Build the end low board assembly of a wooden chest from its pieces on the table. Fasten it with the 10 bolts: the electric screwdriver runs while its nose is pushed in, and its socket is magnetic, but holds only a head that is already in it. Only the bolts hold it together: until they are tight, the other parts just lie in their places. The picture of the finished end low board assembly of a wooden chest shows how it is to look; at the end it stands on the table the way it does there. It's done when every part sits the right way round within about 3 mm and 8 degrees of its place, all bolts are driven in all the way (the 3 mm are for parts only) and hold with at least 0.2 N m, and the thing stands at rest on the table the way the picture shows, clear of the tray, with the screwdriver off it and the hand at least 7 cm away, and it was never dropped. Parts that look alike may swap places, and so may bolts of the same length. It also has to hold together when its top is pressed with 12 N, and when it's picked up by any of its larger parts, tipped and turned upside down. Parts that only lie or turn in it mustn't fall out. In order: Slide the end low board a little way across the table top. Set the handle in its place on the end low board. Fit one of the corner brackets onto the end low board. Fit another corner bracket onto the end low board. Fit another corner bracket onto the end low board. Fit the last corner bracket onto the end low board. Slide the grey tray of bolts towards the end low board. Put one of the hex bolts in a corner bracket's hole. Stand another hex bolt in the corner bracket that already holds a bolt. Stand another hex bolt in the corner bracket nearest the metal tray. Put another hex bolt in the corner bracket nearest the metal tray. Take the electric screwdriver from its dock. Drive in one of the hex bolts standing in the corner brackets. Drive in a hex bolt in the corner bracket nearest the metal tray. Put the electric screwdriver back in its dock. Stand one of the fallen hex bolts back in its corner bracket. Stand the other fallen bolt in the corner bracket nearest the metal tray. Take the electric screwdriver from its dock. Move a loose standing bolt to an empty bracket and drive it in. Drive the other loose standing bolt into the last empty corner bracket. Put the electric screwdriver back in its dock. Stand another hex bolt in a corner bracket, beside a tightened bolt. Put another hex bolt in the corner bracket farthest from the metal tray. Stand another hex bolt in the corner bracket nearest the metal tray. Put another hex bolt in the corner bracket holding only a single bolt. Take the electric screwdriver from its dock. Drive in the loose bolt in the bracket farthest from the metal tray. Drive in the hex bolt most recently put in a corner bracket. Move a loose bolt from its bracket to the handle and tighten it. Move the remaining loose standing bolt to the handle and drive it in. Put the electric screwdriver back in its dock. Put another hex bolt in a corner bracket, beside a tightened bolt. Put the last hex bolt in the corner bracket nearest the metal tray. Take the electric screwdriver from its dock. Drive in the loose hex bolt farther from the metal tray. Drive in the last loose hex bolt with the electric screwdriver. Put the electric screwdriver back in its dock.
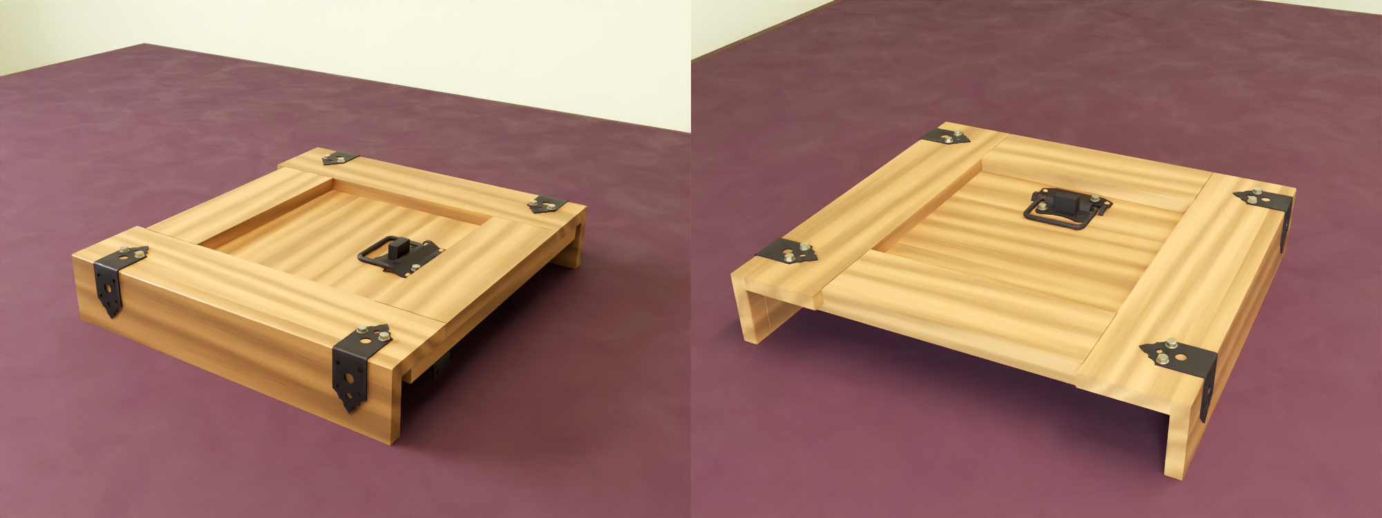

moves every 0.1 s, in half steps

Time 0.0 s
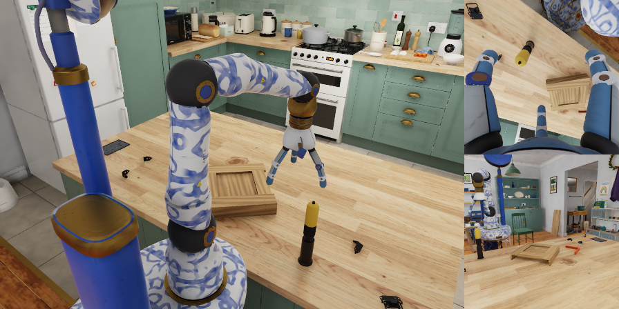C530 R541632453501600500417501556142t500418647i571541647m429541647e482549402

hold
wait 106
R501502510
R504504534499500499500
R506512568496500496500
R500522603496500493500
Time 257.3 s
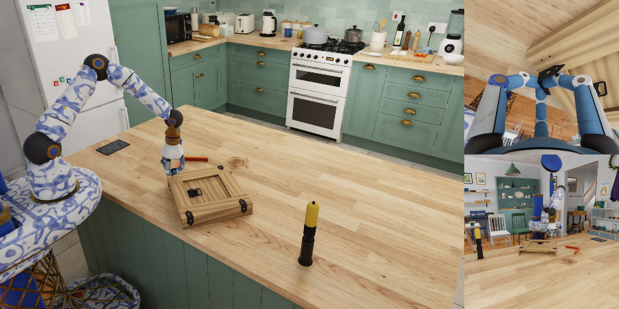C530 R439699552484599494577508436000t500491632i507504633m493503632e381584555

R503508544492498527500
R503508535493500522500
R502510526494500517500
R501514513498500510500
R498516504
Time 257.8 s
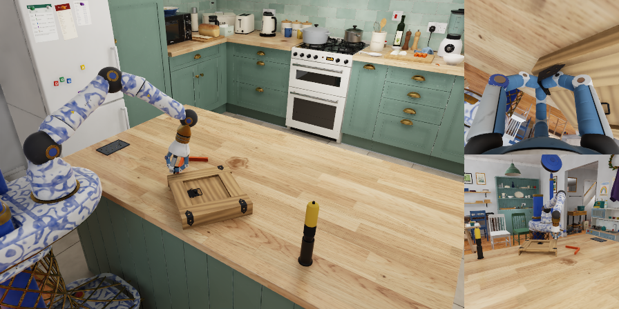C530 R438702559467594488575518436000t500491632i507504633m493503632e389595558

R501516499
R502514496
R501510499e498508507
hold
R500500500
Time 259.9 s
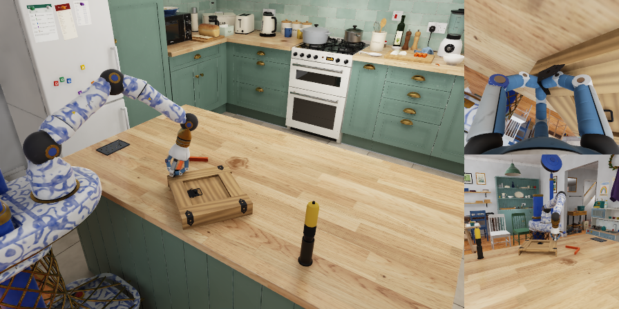C530 R438705559467594489575519436000t500491632i507504633m493503632e389597559

R499498499502500490500t500501500i498499498m501501499
R500498500503500489500t500496501i504503500m495504501
R503498500505500487500t500499501i502502500m498503501
R503498500505500487500t500493501i507504500m493505501
R500498500503500489500t500498500i503501500m498502500
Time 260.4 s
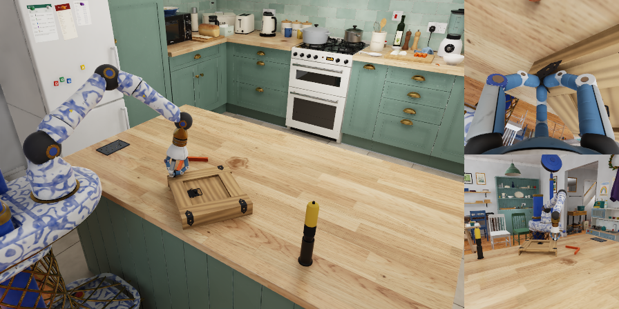C530 R439705559476597492576513437008t500488633i510506633m490506633e385593559

R499500501503500489500t500494500i506503500m494503500
R499502501505500487500t500499500i501501500m499501500
R499502499505500487500t500494500i505503500m494503500
R499502499505500487500t500499500i501501500m499501500
R500500500503500486500t500494500i505503500m494503500
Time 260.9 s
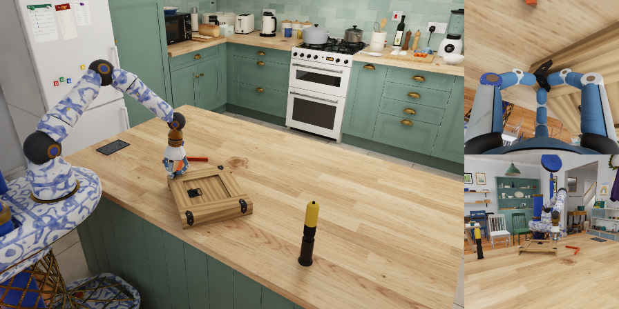C530 R440705559488599496578507437021t500482633i516509633m484509633e381588559

R497500500503500486500t500499500i501500500m499500500
R497502500503500489500t500494500i505503500m495503500
R499502499503500489500t500499500i501500500m499500500
R503500500503500492500t500494500i505503500m495503500
R504496502503500494500t500493500i506504500m493504500
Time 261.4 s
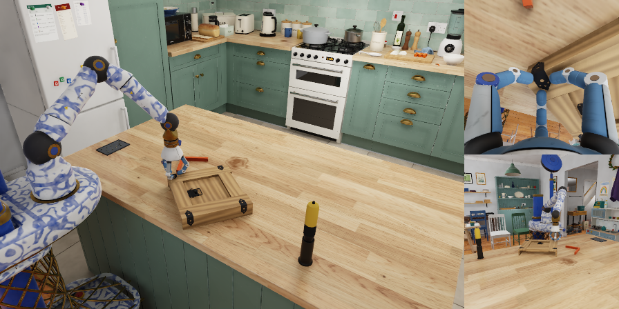C530 R440705559498600499578501437032t500476633i521512633m479512633e378585558

R504486502502500496500m494504500
R501478499
R499482499
hold
hold
hold
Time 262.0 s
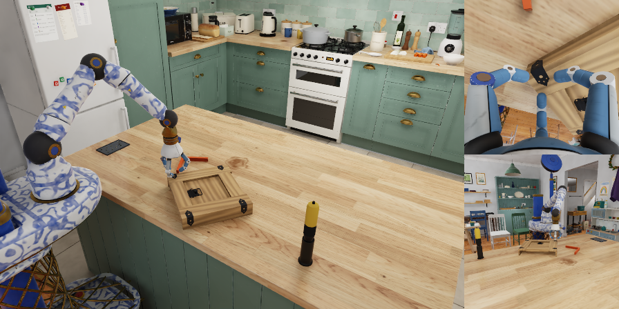C530 R441702559499600500578500437043t500470633i525515633m474515633e376583557

hold
hold
R499498496500506500500
R495496488500514500500
R489496483500524500500
R488494478500532500500
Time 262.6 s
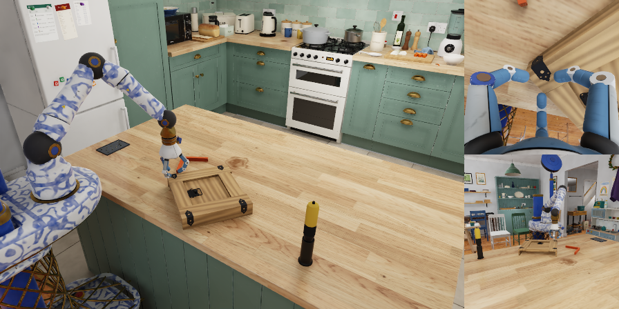C530 R439701556499600500569500428043t500470633i525515633m474515633e375582556

R485494475500536500500
R484496474500538500500
R487496474500536500500
R490496477500532500500
R491498481500526500500
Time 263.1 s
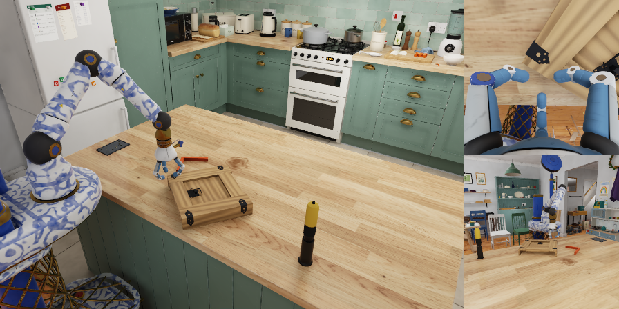C530 R435700549500600501542501409043t500470633i525515633m474515633e373579556

R491498487499520501500
R495498491499512501500
hold
hold
hold
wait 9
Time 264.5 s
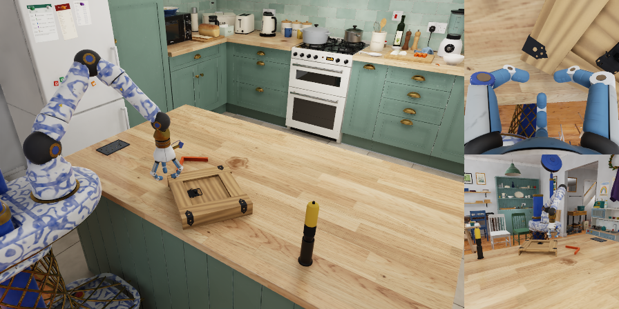C530 R433700547499600500536500407043t500470633i525515633m474515633e372579556

R505502512494500497500e488516519
R512504527486500494500
R515506540480500494500
R518508543476498492500
R517510536479498492500
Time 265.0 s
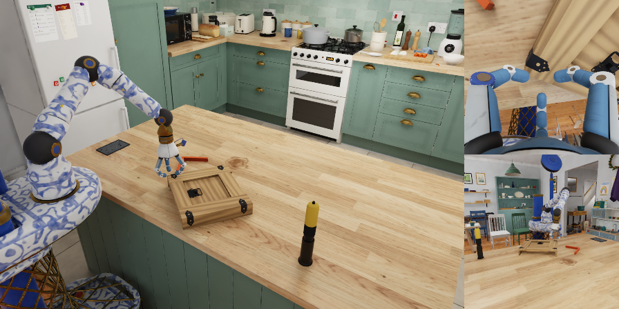C530 R437700554504599487536487408043t500470633i525515633m474515633e367588565

R514510527483500494500
R511510515490500495500
R505514506
R501516499
R503514497
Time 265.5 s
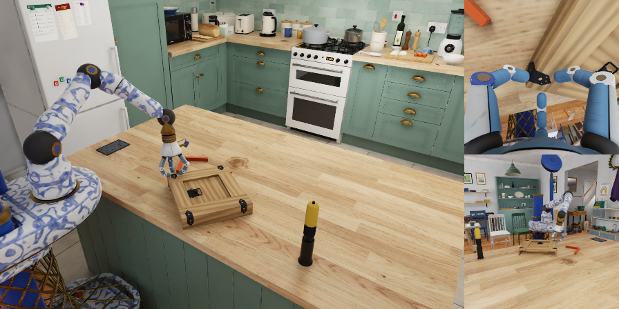C530 R439703557507598479535478409043t500470633i525515633m474515633e365595570

R503510497
hold
hold
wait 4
R500500497
R502500496
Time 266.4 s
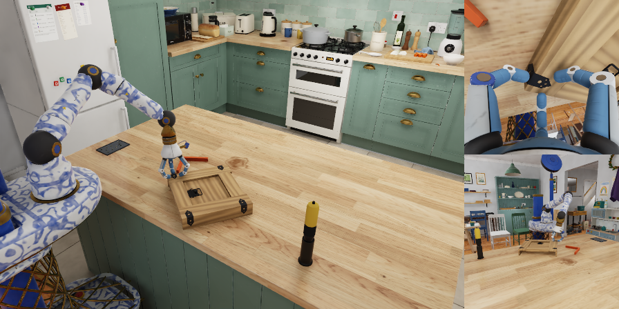C530 R440705557507598479535478409043t500470633i525515633m474515633e366596570

hold
R500500497
hold
R500500497
R500498497
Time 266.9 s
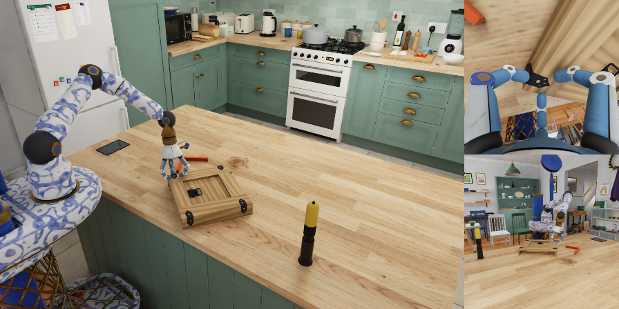C530 R440705556507598479535478409043t500470633i525515633m474515633e366596570

R502498496
hold
R502500496
hold
R500500500
hold
hold
hold
hold
hold
hold
hold
Rt500500499
hold
hold
hold
hold
Rt500500501
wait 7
Rt500501500
hold
hold
hold
hold
Rt500500499
hold
R499500501
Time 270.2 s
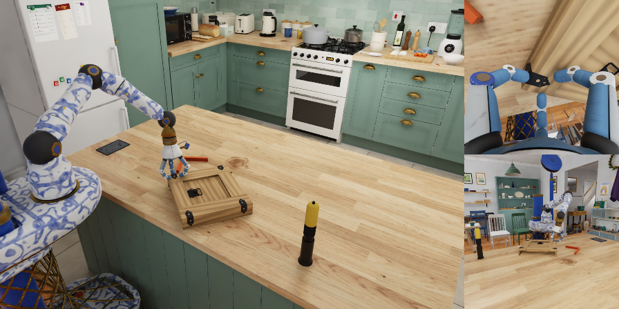C530 R440705556507598479535478409044t500470632i525515633m474515633e366595570

R496500504
R490500504
R485500498t500500501
R483500494
R483500494
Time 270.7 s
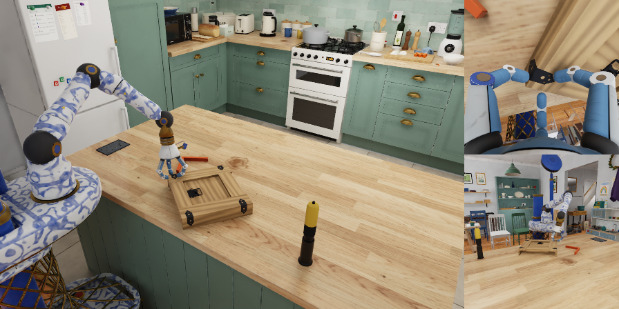C530 R437705555507598479535478409043t500470633i525515633m474515633e364594570

R486500494
R493500493
R499500493
R502498496
R504498499
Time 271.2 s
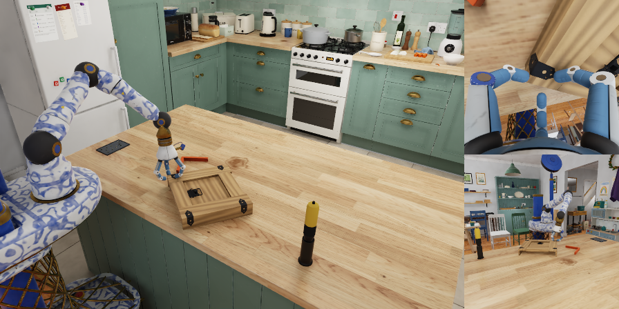C530 R436705554507598479535478409043t500470633i525515633m474515633e363593569

hold
R503500500
hold
hold
hold
hold
Rt500500499
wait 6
Rt500500501
hold
hold
hold
hold
hold
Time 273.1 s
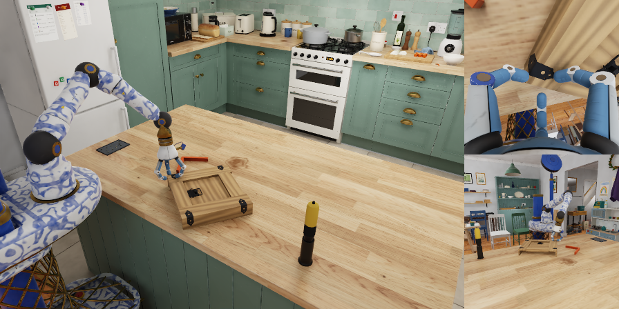C530 R436705554507598479535478409044t500470633i525515633m474515633e364593569

hold
hold
Rt500501500
hold
Rt500501499
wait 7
R500500503
R497500506
R497492506
R498482504t500499501
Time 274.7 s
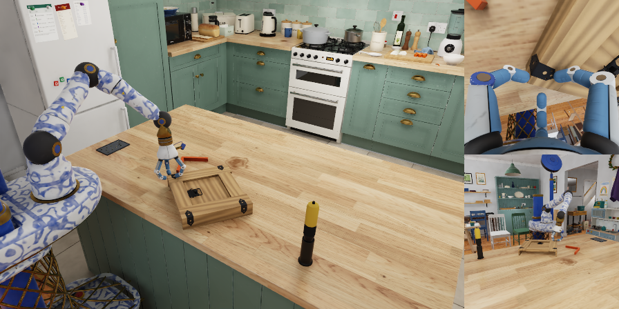C530 R436704555507598479535478409043t500471632i525515633m474515633e363593569

R498474504
R497468503
R499474501
hold
hold
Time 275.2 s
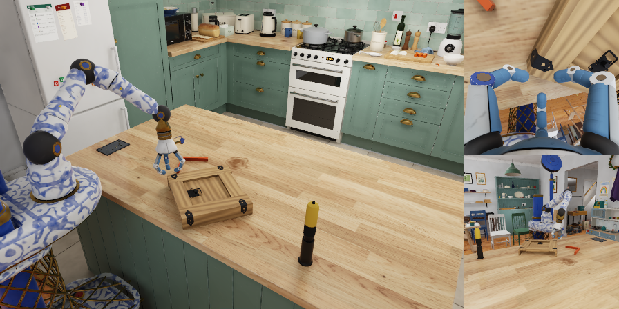C530 R435698555507598479535478409044t500470633i525515633m474515633e361590568

hold
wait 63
Rt500498502i502501502m498501502
Rt500488509i512507509m488507509
Rt500474514i528516515m472516515
Rt500456512i537521512m463521512
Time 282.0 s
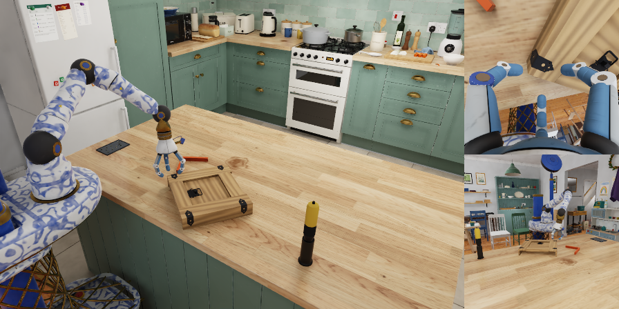C530 R435698555507598479535478409069t500458642i537521642m463521642e361590568

Rt500463506i533519505m467519505
Rt500475499i521512499m479512499
Rt500489498
hold
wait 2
R501498499
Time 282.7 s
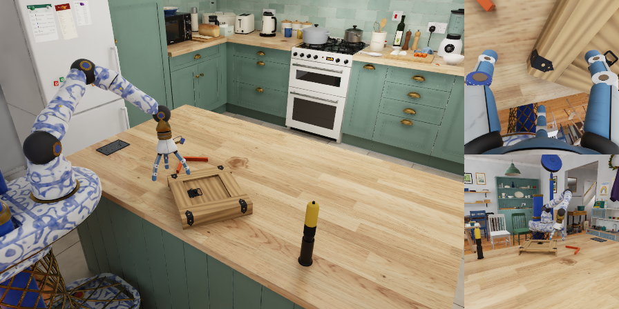C530 R435698555507598479535478409142t500418647i571541647m429541647e361590568

R501486499
R500474497
R499480499
hold
R500498500
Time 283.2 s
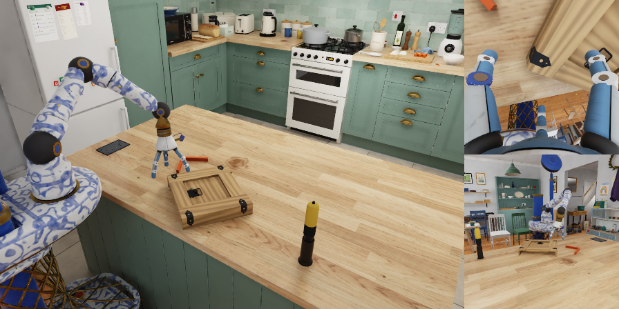C530 R435695555507598479535478409142t500418647i571541647m429541647e360588567

hold
hold
hold
B500506500
B500516500
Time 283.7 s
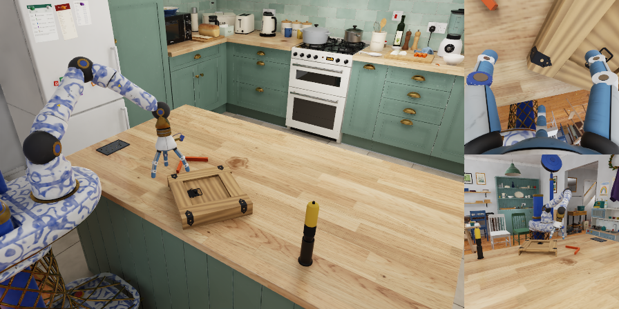C530 R435695555507598479535478409142t500418647i571541647m429541647e359588567

B500526499
B500528499
B500523499
hold
hold
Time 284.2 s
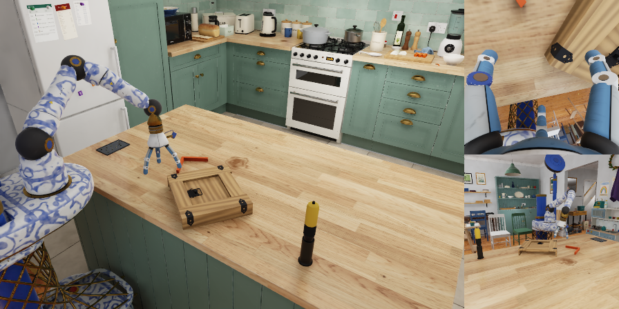C530 R426695562507598479535478409142t500418647i571541647m429541647e351588574

hold
hold
hold
hold
hold
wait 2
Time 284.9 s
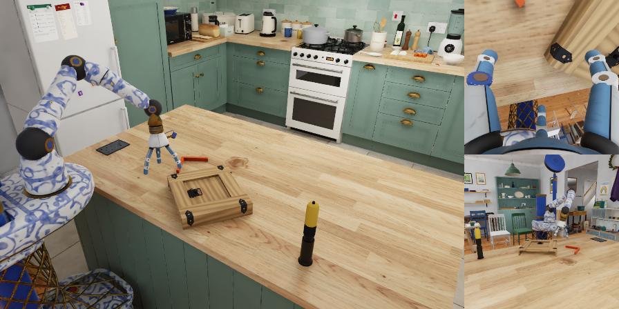C530 R426695562507598479535478409142t500418647i571541647m429541647e351588574

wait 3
R499500501t500502500i499499500m501499500
R485500516500498500500t500504501i496497502m505497502
R468500536501494501500t500510503i488493504m513493504
R450500552503490503500t500520505i474485506m526485506
R437500564506488503500t500528504i464479503m536479503
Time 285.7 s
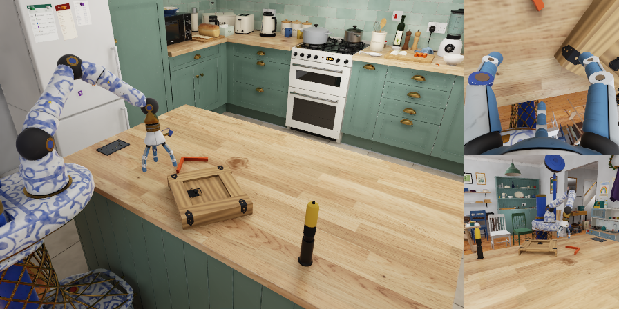C530 R420695569507598480539479410123t500428650i559534651m441534650e346587574

R431500570506486503500t500528501i463479499m537479499
R428502572504486504500t500524498i469482494m531482494
R427504574504486504500t500484495i518511495m481511495
R427504574504486504500t500498495i515509496m485508496
R429502571506486503500t500493496i520512497m479512497e453506503
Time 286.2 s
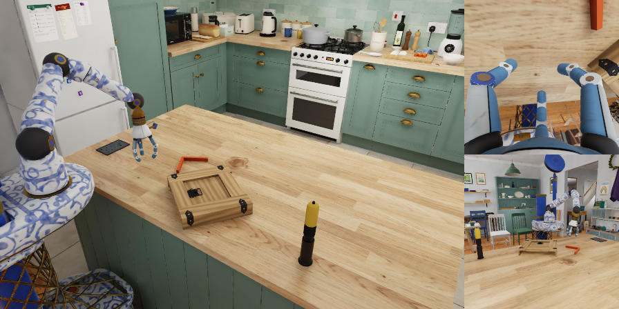C530 R401696588506599485551484415082t500444649i539523649m461523649e333586574

R429500571506486503500t500506498i505503498m495503498
R428500570504486504500t500496499i507504499m493504499
R427502574504488504500t500499500i502501500m498501500
R425504572504488504500t500494500i506503500m494503500
R424504571504486504500t500499500i501501500m499501500
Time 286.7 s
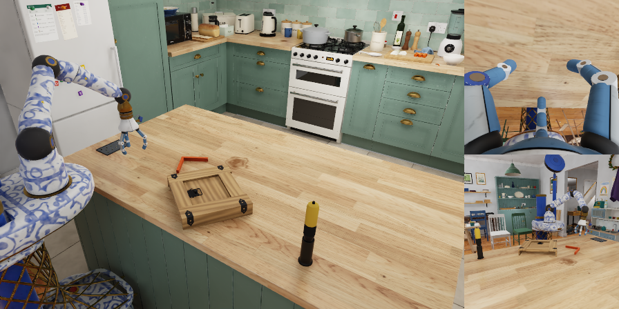C530 R382696609505599489561488422092t500446647i547527647m453527647e322588575

R427504571506486503500t500494500i506503500m494503500
R427504571506486503500t500499500i501501500m499501500
R427504574506486503500t500495500i504502500m496503500
R429504574507486504500t500499500i501500500m500501500e480528511
R429504574505486506500
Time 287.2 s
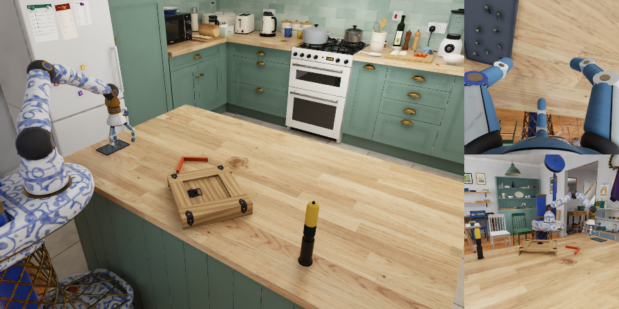C530 R362698629504600494571493430102t500441647i551529647m449530647e315594576

R428500572504486504500t500504500i499499500m501499500
R428502572506486503500t500504500i497498500m503498500
R427504571507486504500t500512500i487493500m513492500
R428504567507488504500t500521498i474486497m526485497
R435502563506488503500t500528495i466481491m534480491
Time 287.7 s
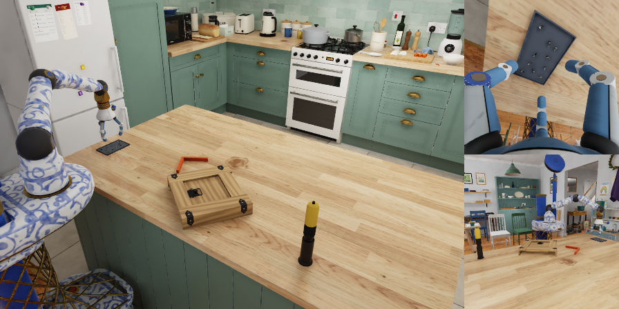C530 R343699648501600498580498440076t500453646i540523647m461523647e313604580

R450504549503490503500t500498500i503502500m497502500
R468508533503494503500t500484501i517510502m482510502
R484506518
R494502505t500491501
hold
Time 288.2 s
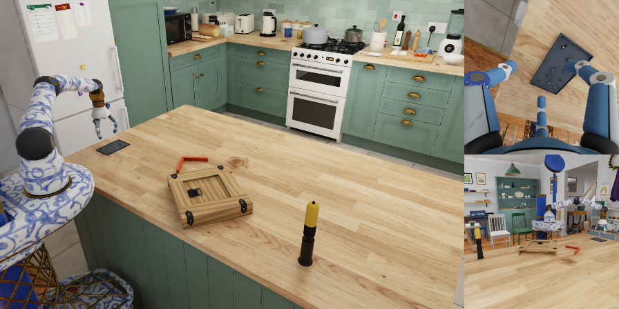C530 R335700656500600499583500444087t500447646i544526647m455526646e314611583

Ri502501500
hold
hold
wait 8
R499502501501500501500
R490512510503500503500
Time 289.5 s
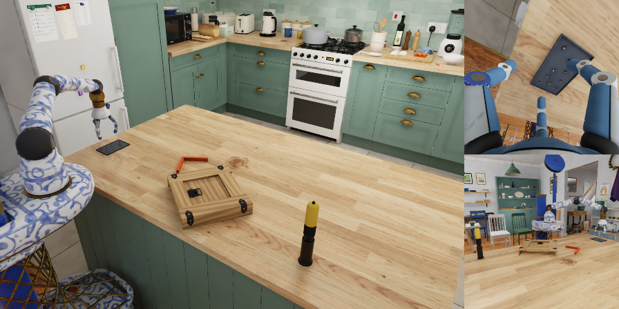C530 R335700657499600500583501444090t500447647i546527647m454526646e314610583

R479522519505500506500
R474530525507500507500
R474530525507500507500
R474530522505500506500
R480528516505500506500
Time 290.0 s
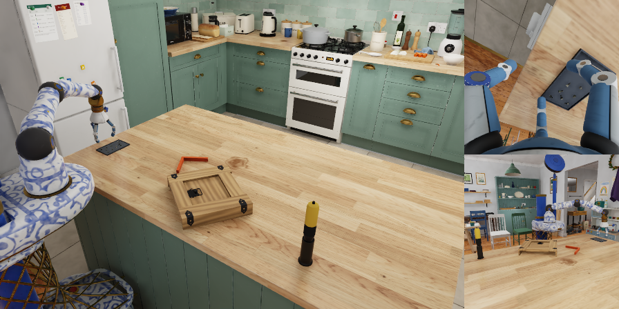C530 R327709663494600505582508444090t500447647i546527647m454526646e315617585

R490524510
R497524503
R500520500
R501516499
R501512499
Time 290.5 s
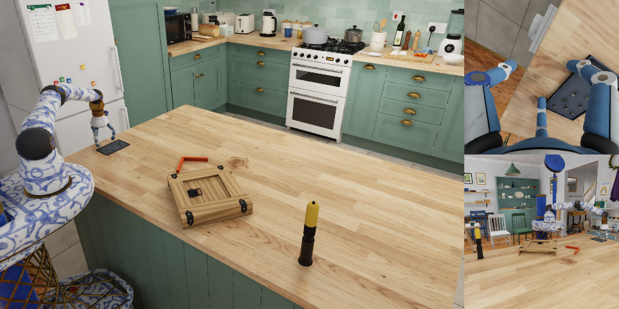C530 R326714664492600506582510444090t500447647i546527647m454526646e316621586

R501510499
R501508499
R501506499
R500504497
hold
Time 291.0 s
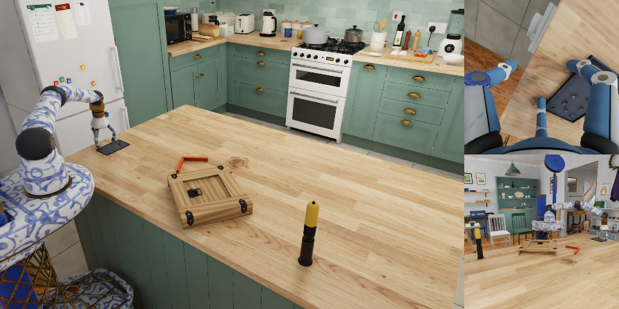C530 R327716663492600506582510444090t500447647i546526647m454526646e316622586

R500504500m500501501
hold
Rm499501501
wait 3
Rm499502501
R503504497
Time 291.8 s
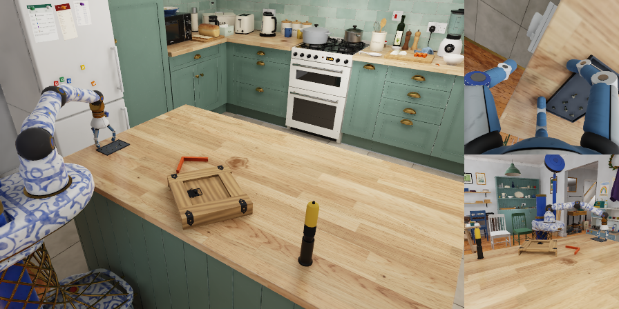C530 R327716663492600505582509444090t500447647i546526646m455526646e316622586

R507506493
R517506489500502500500m498503501e492492497
R527506485500506500500m498505501
R535506481500508500500
R542506478501510499500m498506500
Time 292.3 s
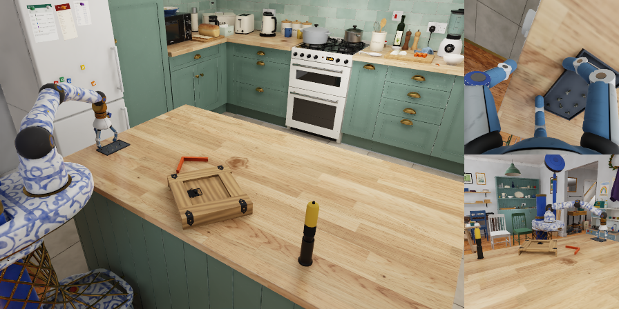C530 R330716661492600505580510441086t500447647i545519646m454521647e316619585

R549506474501510499500i502506500m497509500
R551506469499510499500i503510501m497510501
R552506468499510499500i504512501m496513501
R552504465499510499500i505515501m497515500
R554506464499512499500i505518501m497516500
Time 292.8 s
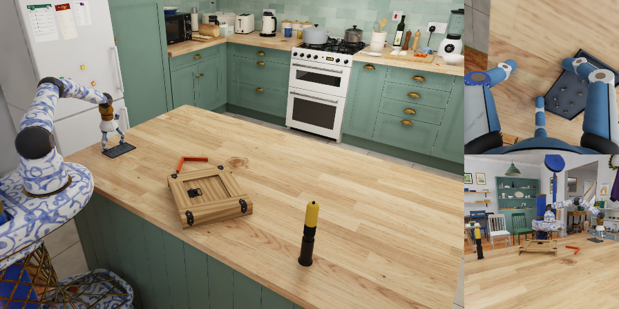C530 R342715653493599507574510434087t500447647i545520646m453524647e317612584

R544506468499512499500i506515501m499514499
R541508468499510499500i505516500m499512499
R542508466499510499500i504516500m499510499
R544510465497512500500i504516499m499508499
R542510463499512501500m499506499
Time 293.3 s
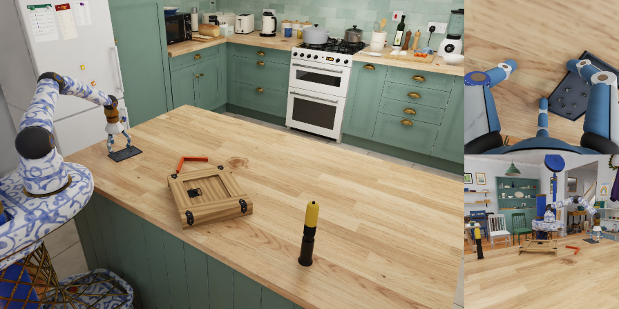C530 R351715647494600508568510428092t500447647i546526647m454531646e319607583

R542510463499510501500
R542508463499510501500m499504500e511492498
R540508463499512501500i502509499m499504500
R540508460499512499500i501507500m499503501
R538508459499512499500i501506500m499503501
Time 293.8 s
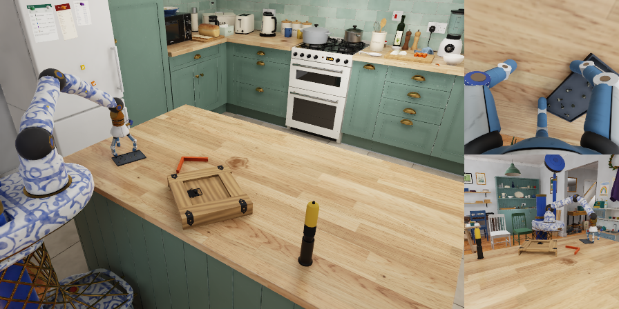C530 R361716637495600508560509421093t500447647i548532647m454527646e321603582

R537508460500510500500i500505500
R537506460500510500500i499503500m498505501
R537506457500510500500i499503500m498507501
R535506459500510500500i499502500m498508501
R534506457500510500500i499502500
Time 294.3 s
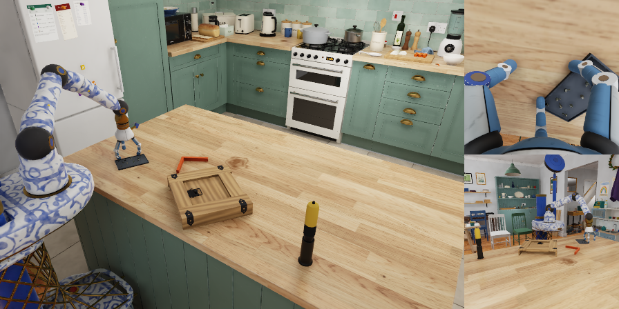C530 R369716628495600508553510416091t500447647i547529647m453524646e325598581

R533506459500512500500i499502500m499509501
R531506457499512499500
R530506456499510499500i500503500m500510501
R529506454500510500500
R530506453500510500500
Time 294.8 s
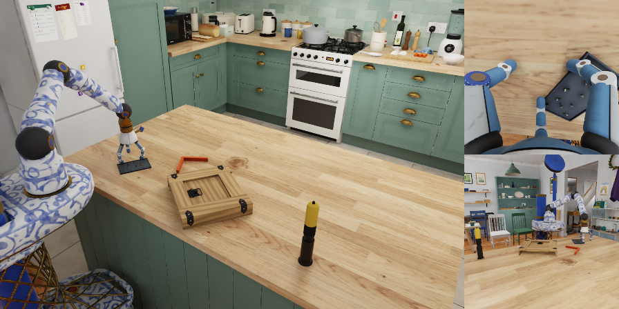C530 R376715617495599509544510411090t500447647i546526647m453525647e329594579

R529508454500510497500m501510500e512492495
R529508454500510497500
R529508454499510499500i500505500
R529508452500510500500i500506500m501511500
R526508451501510499500
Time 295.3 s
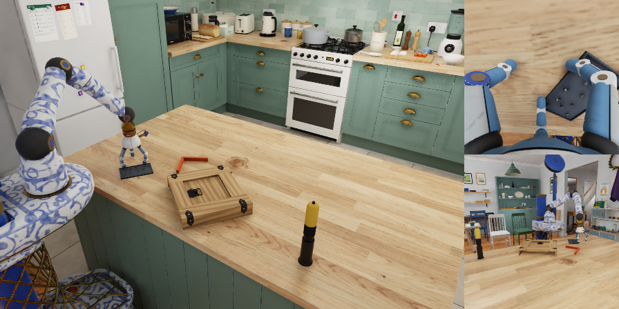C530 R382715607496600509535510407090t500447647i546525647m453526647e333591577

R523506454501508499500
R521506458499508499500i500507500m501510500
R520506463499508499500
R517506465500506500500i500507500
R515506467501506499500
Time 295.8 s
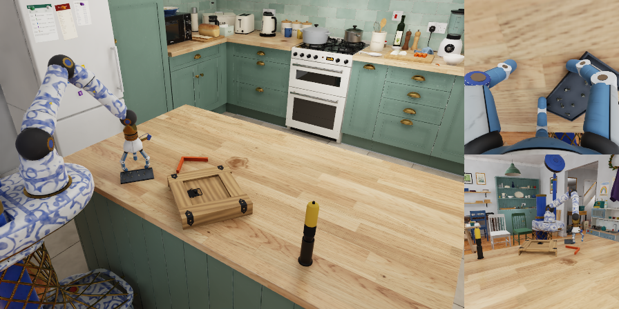C530 R386715598497600509529510405090t500447647i545526647m454528647e338588575

R514506468501506499500
R508506476500504500500i501507500
Rm501507500e498504504
hold
hold
